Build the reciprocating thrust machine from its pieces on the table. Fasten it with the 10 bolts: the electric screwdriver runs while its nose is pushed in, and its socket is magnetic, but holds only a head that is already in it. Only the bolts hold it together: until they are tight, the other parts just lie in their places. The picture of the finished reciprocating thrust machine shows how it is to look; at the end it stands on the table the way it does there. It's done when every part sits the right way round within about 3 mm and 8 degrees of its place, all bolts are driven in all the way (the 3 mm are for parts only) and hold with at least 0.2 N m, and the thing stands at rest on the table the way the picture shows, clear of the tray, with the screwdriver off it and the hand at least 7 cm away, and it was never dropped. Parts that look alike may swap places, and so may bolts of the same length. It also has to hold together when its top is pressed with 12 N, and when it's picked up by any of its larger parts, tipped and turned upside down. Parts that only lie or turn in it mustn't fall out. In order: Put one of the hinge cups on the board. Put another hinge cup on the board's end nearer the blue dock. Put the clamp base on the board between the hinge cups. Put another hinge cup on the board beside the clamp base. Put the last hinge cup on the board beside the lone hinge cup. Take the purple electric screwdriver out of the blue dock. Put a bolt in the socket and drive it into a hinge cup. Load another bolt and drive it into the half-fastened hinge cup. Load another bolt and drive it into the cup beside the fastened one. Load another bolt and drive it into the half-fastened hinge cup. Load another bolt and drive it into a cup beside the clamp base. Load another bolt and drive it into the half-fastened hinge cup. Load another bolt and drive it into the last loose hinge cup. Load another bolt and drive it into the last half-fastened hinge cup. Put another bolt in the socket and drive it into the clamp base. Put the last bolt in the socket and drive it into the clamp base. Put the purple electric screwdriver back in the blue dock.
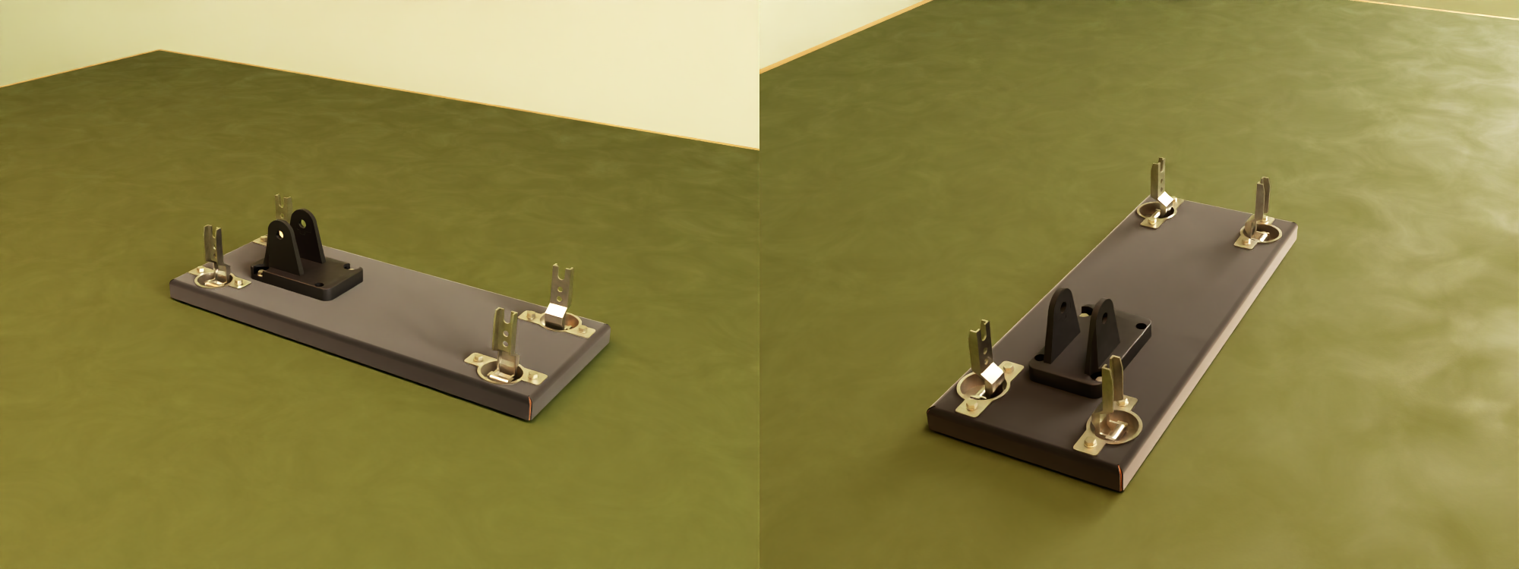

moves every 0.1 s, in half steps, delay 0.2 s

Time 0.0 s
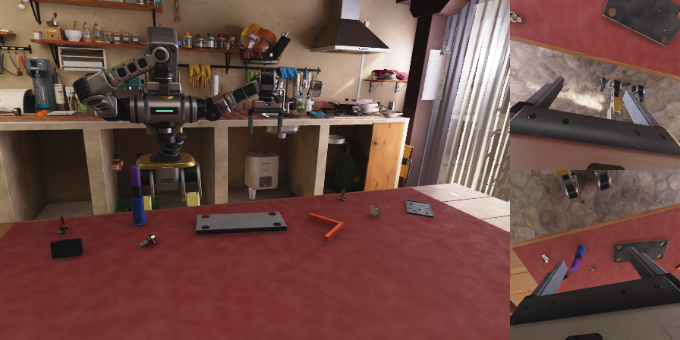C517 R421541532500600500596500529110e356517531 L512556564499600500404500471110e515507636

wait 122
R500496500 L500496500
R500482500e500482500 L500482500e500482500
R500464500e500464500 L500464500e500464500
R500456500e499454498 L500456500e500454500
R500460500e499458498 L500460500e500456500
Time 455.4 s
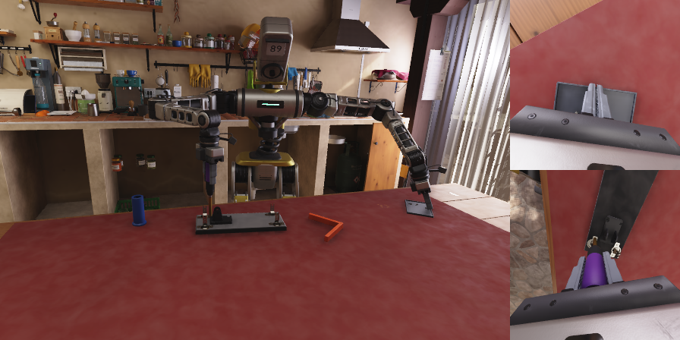C517 R464591508500600500562500421030e409533555 L686626548537591482457500410002e647533613

hold
R500514500
hold
hold
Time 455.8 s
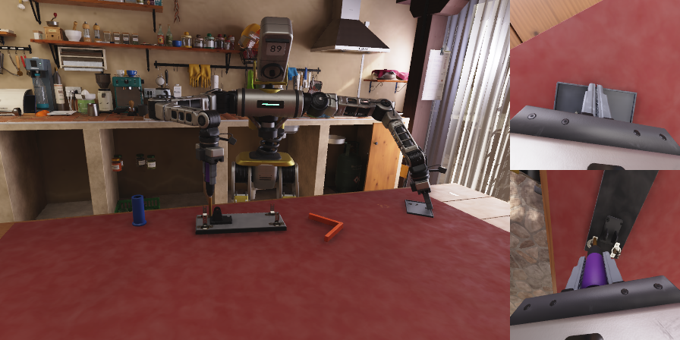C517 R464591508500600500562500421030e409533555 L686626548537591482457500410002e647533613

R498514501
hold
R498514501
hold
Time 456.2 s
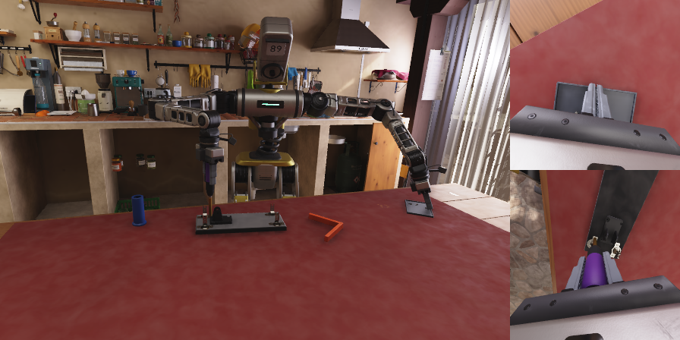C517 R464591508500600500562500421030e409533555 L686626548537591482457500410002e647533613

hold
R498514501
hold
hold
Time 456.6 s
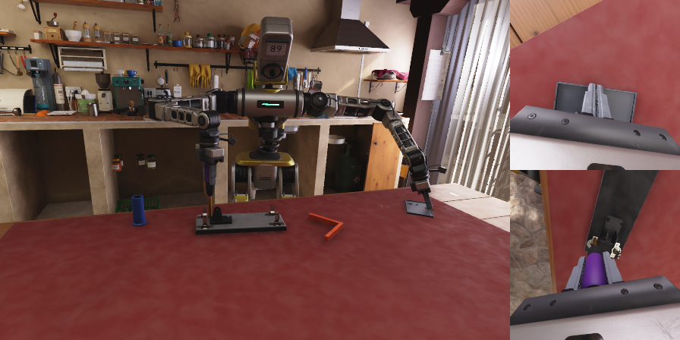C517 R464591508500600500562499421030e409534555 L686626548537591482457500410002e647533613

hold
R500514500
hold
hold
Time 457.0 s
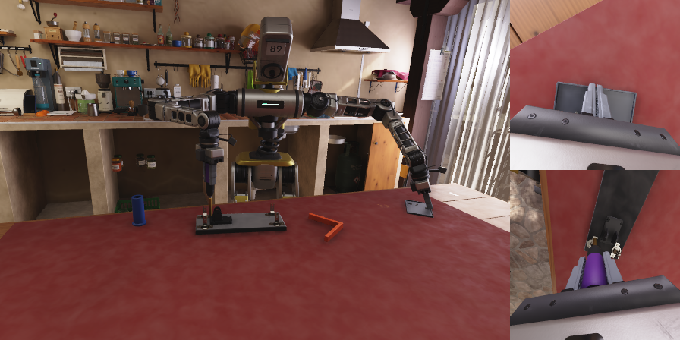C517 R464591508501600500562499421030e409534555 L686626548537591482457500410002e647533613

hold
hold
hold
hold
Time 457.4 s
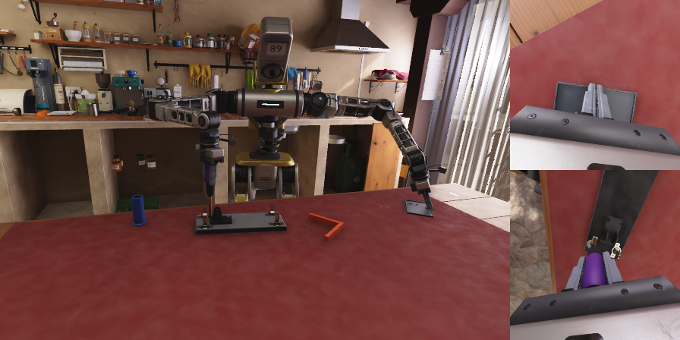C517 R464591508500600500562500421030e409534555 L686626548537591482457500410002e647533613

hold
hold
hold
hold
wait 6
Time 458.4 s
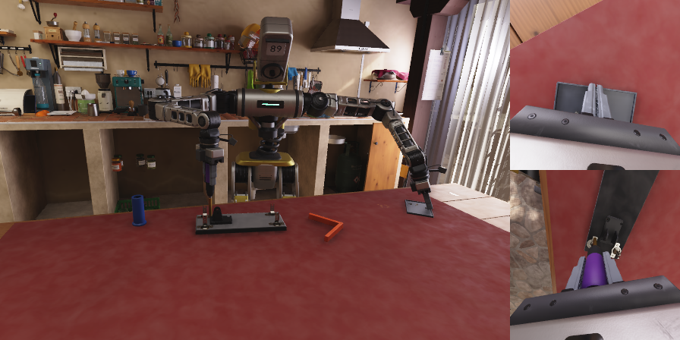C517 R464591508500600500562500421030e409534555 L686626548537591482457500410002e647533613

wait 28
L499502498
R501504502 L499486498
R504498502499500503500 L499464498
R516498507496500514500 L494436497501500502500
R532502511492500526500 L482426497503500505500
R538506513491500533500 L451442492504500514500
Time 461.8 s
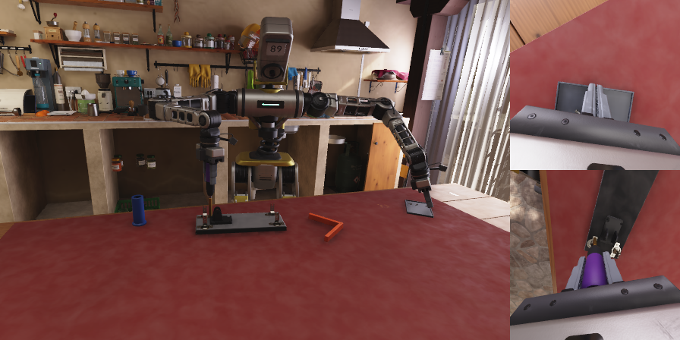C517 R464591508499600500562500421030e410533555 L685623548537591482457499410002e647531614

R538508513491500533500 L417468486506498522500
R535510512490500531500 L398486483509498527500
R532512511491500528500 L391498485510498529500
R520506507495500519500 L389502484509498532500
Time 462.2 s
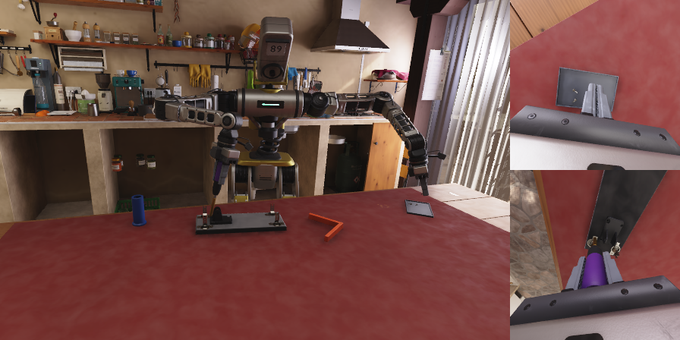C517 R471591510476597492561509421030e420532546 L675610546528595485457498410002e647525618

R506498503 L388500479509496532500
R501488502e502486499 L388498482511496531500
R504482502 L388498487510498529500
R504472500501500497500e498468501 L390498486510498529500
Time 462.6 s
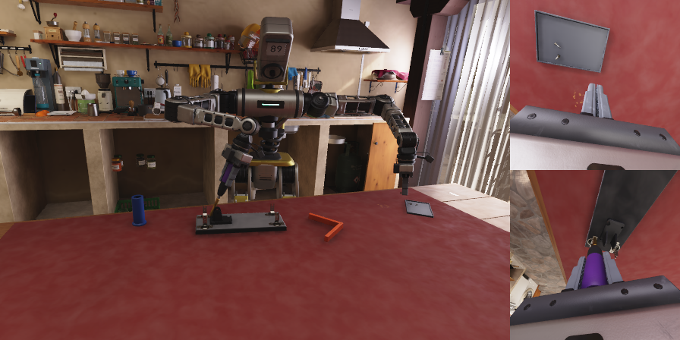C517 R476592512463592488559514421030e429531541 L648610542503600493460495408002e647531613

R503462501502500492500 L390500486511498531500e496540470
R504442502504500486500e481466511 L391498485511496531500
R511430507505500485500 L391498485513498530500
R542430512504500484500 L393490484510498529500e490534459
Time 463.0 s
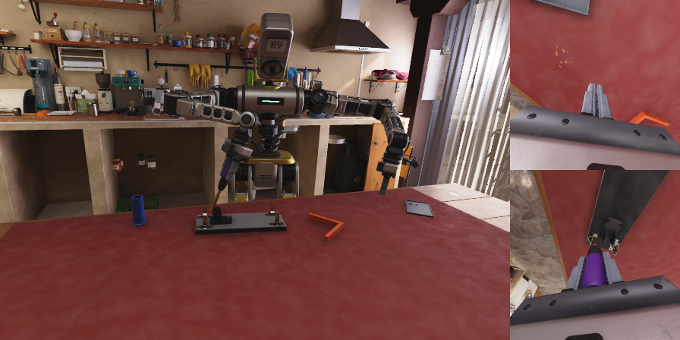C517 R477587512466593489559513421030e428527542 L627609539484599500463494407002e647535608

R569454522504500484500e529464490 L393494484510498529500
R586470528505500485500 L392494482513498530500
R594478531504500486500e557478478 L391494485513496530500
R598484533505500488500 L391494485513496530500
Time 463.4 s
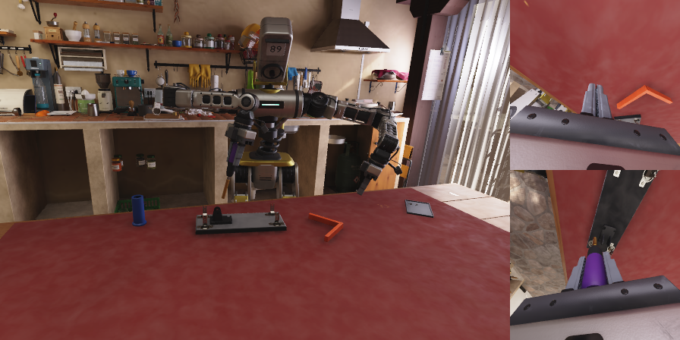C517 R485574515477597492561508421030e429520542 L603608536463593508466494406002e644545599

R597484536504500486500 L391494485513498530500
R596482534504500486500 L390492486512498528500
R595480532504500486500 L389490484510498529500
R596480534504500486500 L391490485512498528500
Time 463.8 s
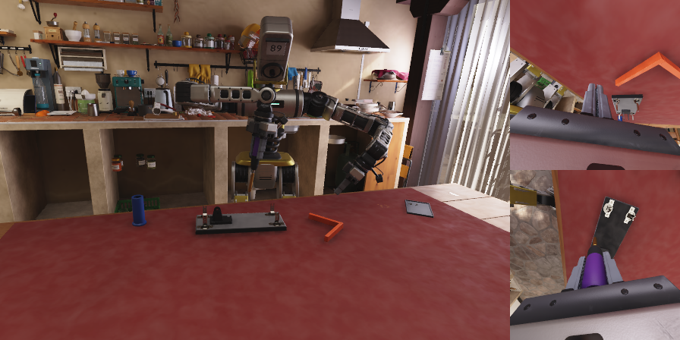C517 R506570522486599496561505421030e442517537 L579606532443581516468497405002e639554589

R593482532504500486500 L397490486512498528500
R580488525503500489500 L411496490509498523500
R565494516502500492500 L427506494507498517500
R549502504 L449514500505500509500
